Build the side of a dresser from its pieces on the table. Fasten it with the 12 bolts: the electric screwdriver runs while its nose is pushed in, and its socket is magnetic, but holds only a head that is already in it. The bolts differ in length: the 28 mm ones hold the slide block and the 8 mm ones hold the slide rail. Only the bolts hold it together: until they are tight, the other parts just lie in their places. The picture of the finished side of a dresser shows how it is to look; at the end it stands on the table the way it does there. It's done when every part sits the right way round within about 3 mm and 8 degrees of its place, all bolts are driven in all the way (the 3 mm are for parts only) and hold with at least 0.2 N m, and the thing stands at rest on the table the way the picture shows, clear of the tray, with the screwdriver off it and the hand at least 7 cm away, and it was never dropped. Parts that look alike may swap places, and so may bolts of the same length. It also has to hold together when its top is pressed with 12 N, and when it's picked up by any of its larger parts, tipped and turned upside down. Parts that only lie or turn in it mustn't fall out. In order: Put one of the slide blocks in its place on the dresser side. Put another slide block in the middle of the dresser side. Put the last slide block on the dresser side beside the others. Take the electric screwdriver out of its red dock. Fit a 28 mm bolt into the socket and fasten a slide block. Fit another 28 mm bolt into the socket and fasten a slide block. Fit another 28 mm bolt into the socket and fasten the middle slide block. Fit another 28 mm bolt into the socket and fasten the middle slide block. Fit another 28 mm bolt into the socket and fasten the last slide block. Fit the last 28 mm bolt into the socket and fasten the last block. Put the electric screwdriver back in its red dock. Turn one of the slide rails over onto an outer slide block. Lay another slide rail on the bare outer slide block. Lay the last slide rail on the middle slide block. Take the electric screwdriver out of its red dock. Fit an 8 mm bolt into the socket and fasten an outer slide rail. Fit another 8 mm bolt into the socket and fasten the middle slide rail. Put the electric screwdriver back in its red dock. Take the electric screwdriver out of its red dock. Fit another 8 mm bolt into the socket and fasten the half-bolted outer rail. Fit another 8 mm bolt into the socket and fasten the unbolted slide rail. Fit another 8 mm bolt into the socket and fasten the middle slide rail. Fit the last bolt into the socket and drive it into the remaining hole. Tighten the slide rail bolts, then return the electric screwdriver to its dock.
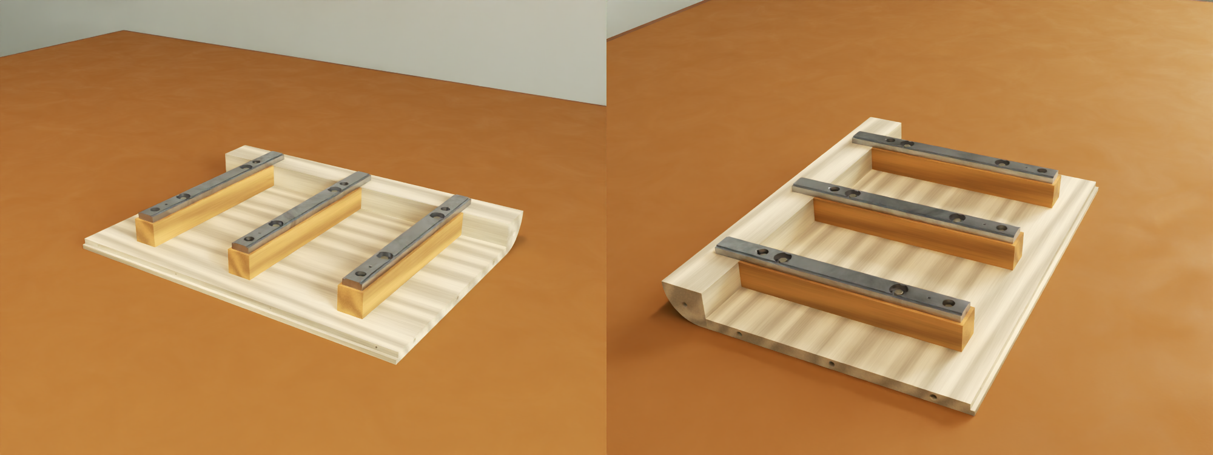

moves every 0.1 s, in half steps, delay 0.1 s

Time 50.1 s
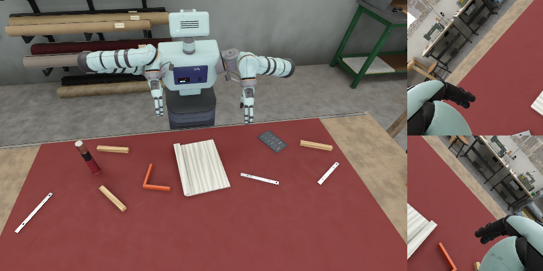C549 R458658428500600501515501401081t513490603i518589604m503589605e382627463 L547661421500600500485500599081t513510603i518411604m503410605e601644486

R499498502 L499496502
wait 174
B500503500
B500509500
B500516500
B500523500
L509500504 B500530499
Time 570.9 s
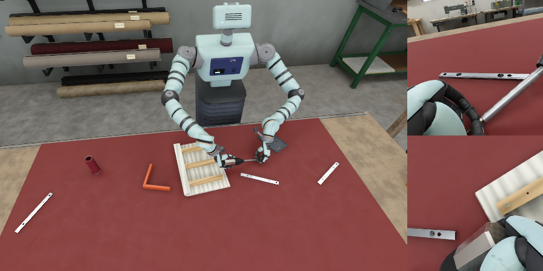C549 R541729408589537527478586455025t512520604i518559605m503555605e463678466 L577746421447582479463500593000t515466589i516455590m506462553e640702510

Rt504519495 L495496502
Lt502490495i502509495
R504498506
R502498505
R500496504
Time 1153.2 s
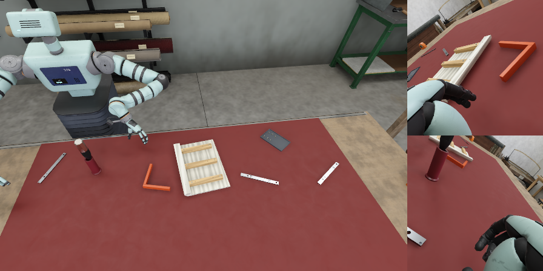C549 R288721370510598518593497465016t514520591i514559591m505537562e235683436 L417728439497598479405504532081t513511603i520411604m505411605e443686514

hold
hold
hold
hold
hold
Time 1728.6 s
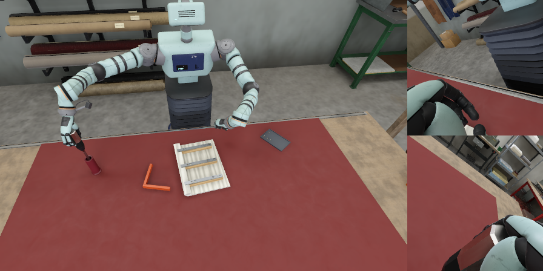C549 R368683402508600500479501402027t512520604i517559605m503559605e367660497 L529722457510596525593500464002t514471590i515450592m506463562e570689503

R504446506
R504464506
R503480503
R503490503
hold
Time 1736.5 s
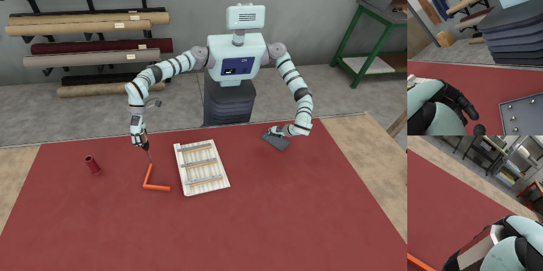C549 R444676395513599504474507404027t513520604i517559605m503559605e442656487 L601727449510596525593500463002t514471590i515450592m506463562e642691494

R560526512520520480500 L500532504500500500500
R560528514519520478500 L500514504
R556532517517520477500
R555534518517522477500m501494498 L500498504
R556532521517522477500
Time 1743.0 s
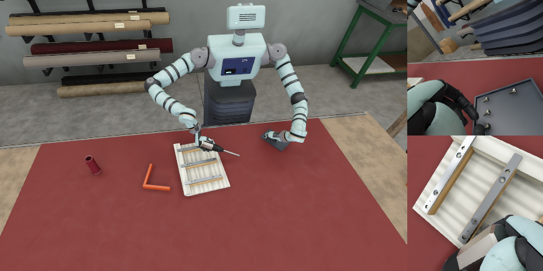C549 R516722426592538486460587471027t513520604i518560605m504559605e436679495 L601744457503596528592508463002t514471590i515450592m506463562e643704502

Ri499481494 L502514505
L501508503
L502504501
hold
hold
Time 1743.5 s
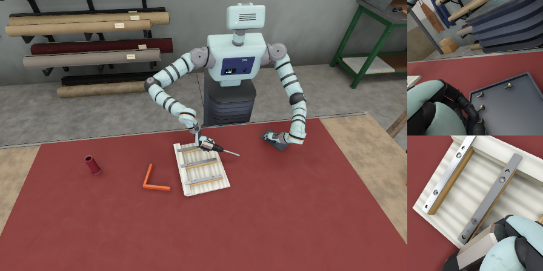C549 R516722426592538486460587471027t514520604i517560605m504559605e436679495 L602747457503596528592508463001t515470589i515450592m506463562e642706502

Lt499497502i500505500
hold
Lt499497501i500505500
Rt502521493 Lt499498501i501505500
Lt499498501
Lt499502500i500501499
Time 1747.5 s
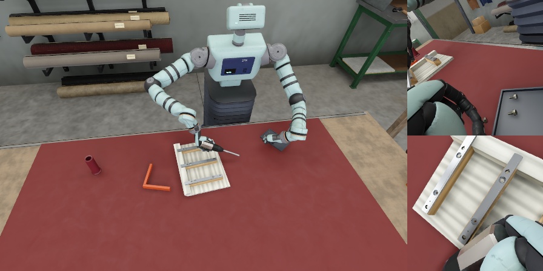C549 R516722426592538486460587471027t512520604i517560605m503559604e436679495 L596744450493596527600507502000t515466589i516457591m506462553e642709505

L480498480499464497500t500495499i501505497
L481496478499464497500t500495498
L483496479500464500500i500505497
L485498480498462499500e489516510
L488498479498462499500i499505497
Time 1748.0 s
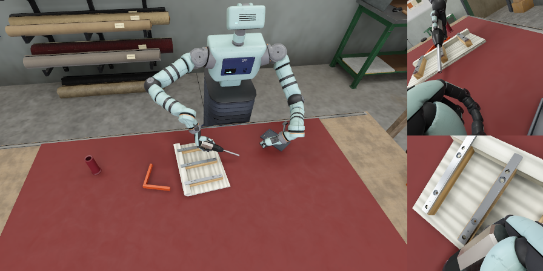C549 R515722426592538486460587471027t512520604i517560605m503559604e436679495 L590744444487596525595505532000t515466590i518458591m506462553e641712507

L486498478500464500500
L483498479501464498500
L482494481499464497500
L481494483498464499500
L480496482500464500500
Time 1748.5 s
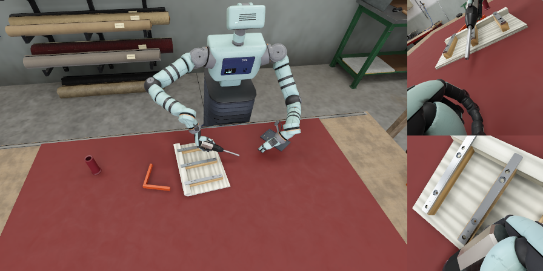C549 R515722426592538486460587471027t512520604i517560605m503559604e436679495 L586744437481596519578503563000t515466590i518458591m506462553e639715509

L482498481500464500500
L485498480500464500500
L485496480501464498500
L482496481501464498500
L482496481500464500500
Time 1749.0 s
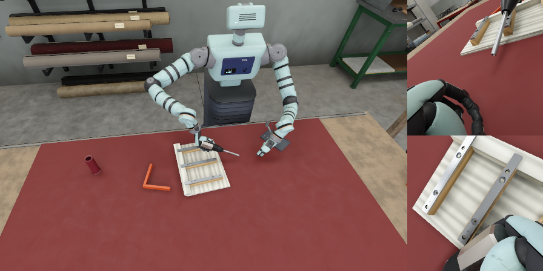C549 R516722426592538486460587471027t512520604i517560605m503559604e436679495 L580744431476596513552502586000t515466590i518458591m506462553e636717509

L484496482500462500500
R505496502 L481496483501464498500
R514500504 L482496481501466498500
R525504503 L487498481500468500500
R537508501500502500500 L489502486500476500500
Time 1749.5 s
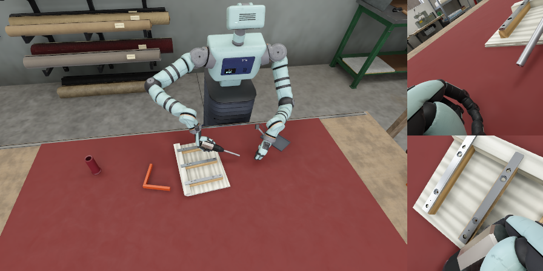C549 R517723426592538486460587471027t512520604i517560605m503559604e437680495 L575744424473596505520500598000t515466590i518458591m506462553e629718508

R541510501 L494508493498484499500
R544510500t503521493 L498512499498492499500
R541512501 L501512503
R535510500 L501510503
R526510501 L501508503
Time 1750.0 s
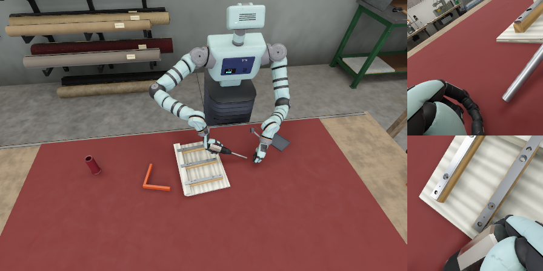C549 R527727425592538486460587472027t512520604i517560605m503559604e443685490 L573747422473596502506500600000t515466590i518458591m506462553e625719508

R517508501 L501504503
R512504503 Lt501495498
R507502503
hold
R502496501m501494499
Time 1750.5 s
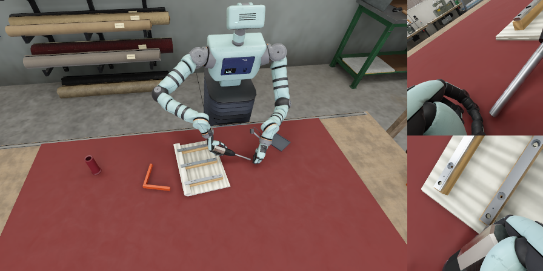C549 R532730425592538486460587472027t512520604i517560605m503559604e446687488 L573748422473596501506500600000t515466589i518458591m506462553e625719508

R502496501
hold
hold
Rm500494498
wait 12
R504496502
R505496502
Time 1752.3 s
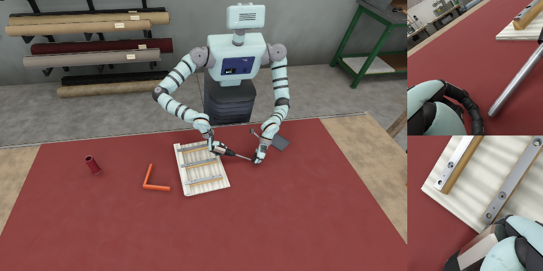C549 R532730425592537486460587472027t512520604i517560605m503559605e446688488 L573748422473596501506500600000t515466589i518458591m506462553e625719508

hold
hold
R502496501
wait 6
Ri500481494
hold
hold
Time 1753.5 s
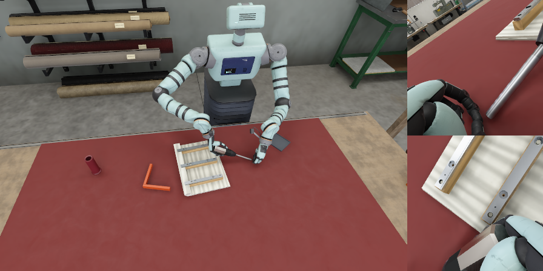C549 R533730425592537486460587472027t512520604i517560605m503559605e447688487 L573748422473596501506500600000t515466589i518458591m506462553e625719508

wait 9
R504494502
R506494501
R508496501t504521493
R508496501
R507496503
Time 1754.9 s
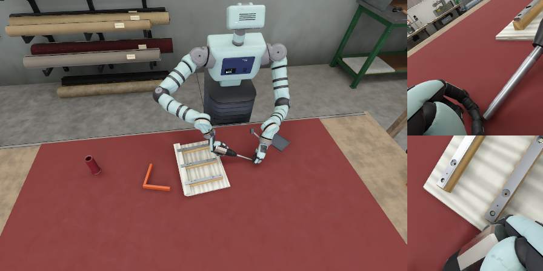C549 R534730425592538486460587472027t512520604i517560605m503559605e448688487 L573748422473596501506500600000t515466589i518458591m506462553e625719508

R507496503
R508496501t503521494
R506496501
R508496501
R510496502 L501502503
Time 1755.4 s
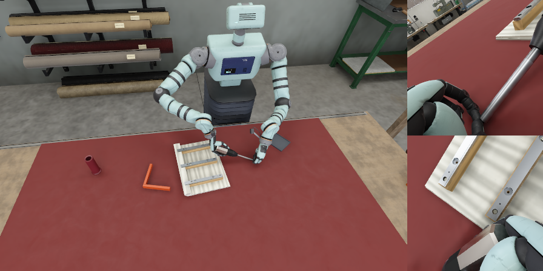C549 R535730425591538485460587472027t513520604i517560605m503559604e448688486 L573748422473596501506500600000t515466589i518458591m506462553e625719508

R510498502
R512498503
R512496503
R512496503
R512498503 Lt500497499i499503498
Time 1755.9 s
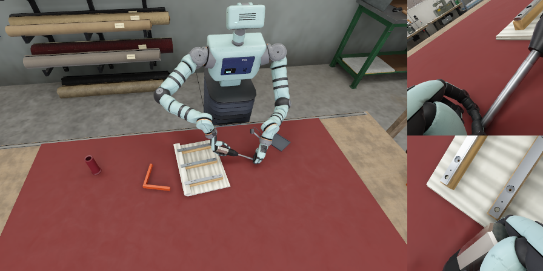C549 R536730425591538486460587472027t513520604i517560605m503559604e449688486 L573748422473596501506500600000t515466589i518458591m506462553e625719508

R511498500 Lm500501501
R509498500 Lm500501502
Lt501496499i500504498
Li501505497
Lt502495498m500500499
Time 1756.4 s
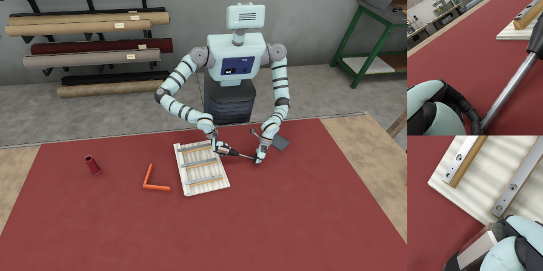C549 R537730425592538486460587472027t513520604i517560605m503559604e450689485 L573748422473596501506500600000t514465589i516458591m506463555e625719508

Rt502521493
Lm500499498
hold
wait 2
Rt504521494
hold
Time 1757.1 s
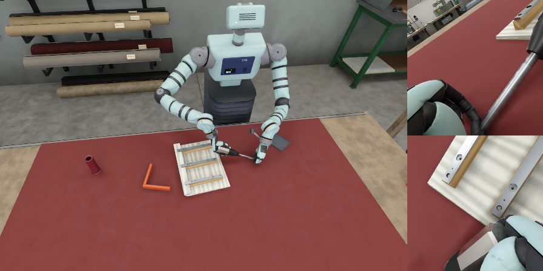C549 R537730425592537486460587472027t512520604i517559605m503559604e450689485 L573748422473596501506500600000t514465589i516458591m506462553e625719508

Lt502497499i501503498m500501501
Lt501501500i500498500m500502503
Lt501506501i499492501m499501508
Rm501495499 Lt501507501i499491501m499499507
Lt501508502i498492501m500500505
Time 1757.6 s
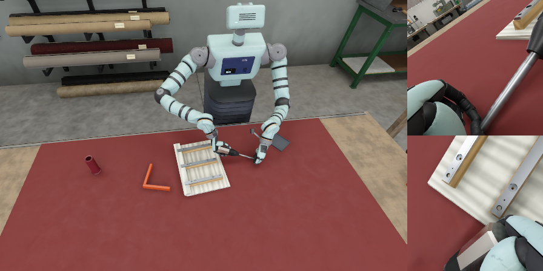C549 R537730425592538486460587472027t512520604i517559605m503559604e450689485 L573748422473596501506500600000t514466589i516456590m506464556e625719508

Lt502508503i499493502m500500503
Lt502507503i498495502
Lt503507503i499495502
Lt504507504i499496502
hold
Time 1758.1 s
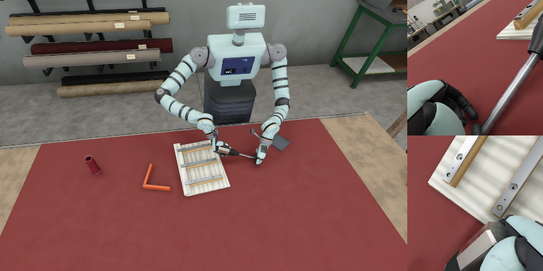C549 R537730425592537486460587472027t512520604i517559605m503559605e450689485 L574748422473596501507501600002t513471589i515449591m505463562e625719508

R502496501 Lt502501501i500501500
R499496502 Lt502498500i501504499m500500498
R493494501 Lt502496499i501506498m500500497
R486492502 Lt502496499
R479490504 Lm500500497
R476488505 Lt500500501i500500501
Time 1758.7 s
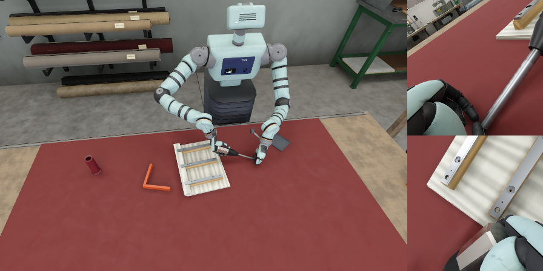C549 R535730425592538486460587472027t512520604i517560605m504559605e448688486 L573748422473596501507500600000t515468588i516453590m505463559e625719508

R480488504 Li500498501m500500497
R488490501 Lt500502502
R496492500 Lt500503502
Li499498502m500500501
R501494503 Lt500504502i499498502m500500502
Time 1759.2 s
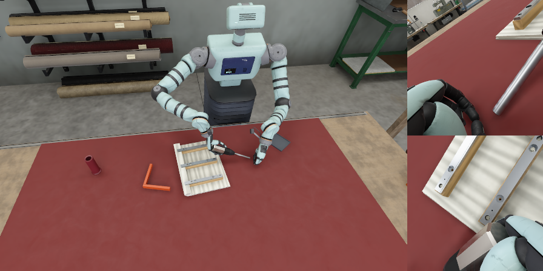C549 R531728425592538486460587472027t512520604i517560605m504559605e445686488 L573748422473596501506501600000t515467588i516453590m505463556e625719508

Lm500500503
hold
Li500497501m500500502
Lm500500502
hold
hold
hold
hold
Lm500500501
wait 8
R497494503
R492492503 Lm500500501
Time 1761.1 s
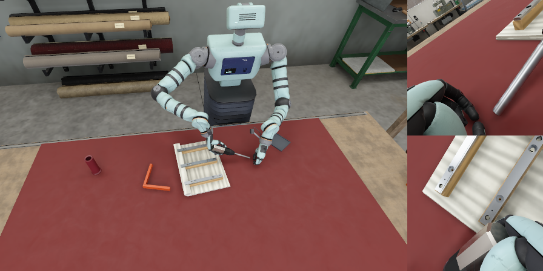C549 R531728425592538486460587472027t512520604i517560605m504559605e445686488 L573748422473596501506501600000t515469589i516451590m505464561e625719508

R486488502 L501500503
R477484503498502499500 L501498503
R463480503498504499500 L501492503t499503502i499498502
R453478503498504499500 L500486504
R454476505496504498500 L508472506
